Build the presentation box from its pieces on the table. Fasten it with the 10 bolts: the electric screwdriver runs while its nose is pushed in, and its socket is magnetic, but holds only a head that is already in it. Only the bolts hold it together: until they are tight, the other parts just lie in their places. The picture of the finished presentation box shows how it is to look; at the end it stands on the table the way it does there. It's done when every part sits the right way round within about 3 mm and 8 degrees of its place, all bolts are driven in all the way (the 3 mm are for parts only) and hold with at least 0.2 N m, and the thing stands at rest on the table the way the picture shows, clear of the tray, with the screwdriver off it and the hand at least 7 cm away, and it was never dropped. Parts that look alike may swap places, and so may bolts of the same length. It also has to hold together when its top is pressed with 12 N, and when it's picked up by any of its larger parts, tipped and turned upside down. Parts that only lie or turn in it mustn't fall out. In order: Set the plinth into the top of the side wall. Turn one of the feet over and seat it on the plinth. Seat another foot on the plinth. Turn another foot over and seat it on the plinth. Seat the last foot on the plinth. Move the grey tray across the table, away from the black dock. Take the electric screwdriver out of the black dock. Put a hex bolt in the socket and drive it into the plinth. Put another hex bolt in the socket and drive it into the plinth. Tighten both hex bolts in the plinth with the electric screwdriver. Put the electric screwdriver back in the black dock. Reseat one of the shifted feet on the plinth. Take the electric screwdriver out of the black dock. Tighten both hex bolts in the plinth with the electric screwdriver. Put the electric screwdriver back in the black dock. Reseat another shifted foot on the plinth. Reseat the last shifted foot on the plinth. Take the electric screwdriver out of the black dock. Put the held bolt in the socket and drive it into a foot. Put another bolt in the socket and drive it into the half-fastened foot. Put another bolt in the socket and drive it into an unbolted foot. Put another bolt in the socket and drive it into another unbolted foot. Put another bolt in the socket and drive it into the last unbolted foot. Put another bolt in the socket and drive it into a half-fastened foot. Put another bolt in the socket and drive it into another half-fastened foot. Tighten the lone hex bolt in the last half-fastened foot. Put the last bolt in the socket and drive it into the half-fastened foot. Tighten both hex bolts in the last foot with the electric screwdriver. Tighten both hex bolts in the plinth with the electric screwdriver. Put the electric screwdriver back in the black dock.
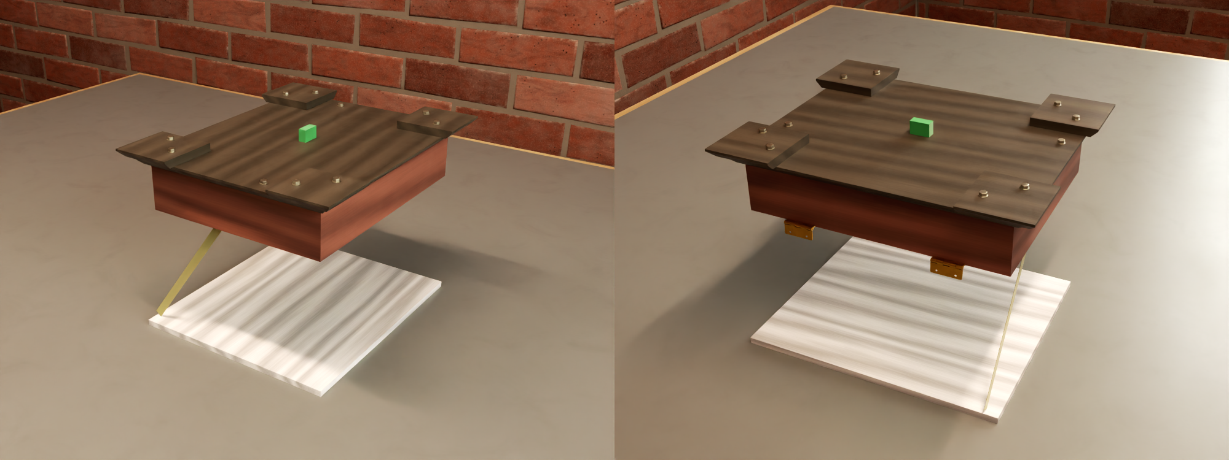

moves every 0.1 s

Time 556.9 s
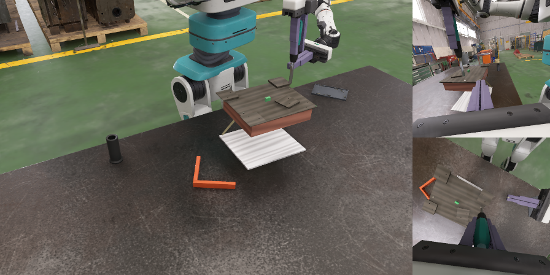C537 R574622528505600494569500572027e499565513 L578650559427514433433500574002e630627678

hold
hold
hold
hold
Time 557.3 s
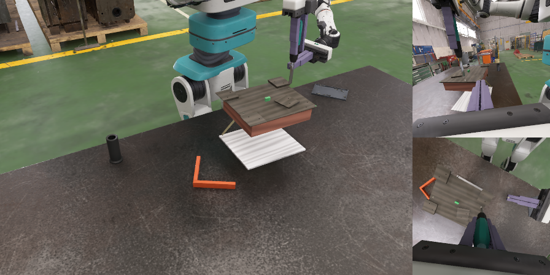C537 R574622528505600494569500572027e499565513 L578650559427514433433500574002e630627678

hold
hold
hold
hold
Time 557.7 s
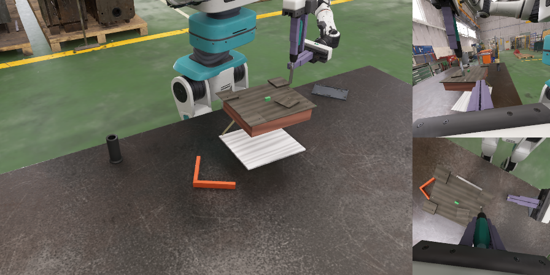C537 R574622528505600494569500572027e499565513 L578650559427514433433500574002e630627678

hold
hold
hold
hold
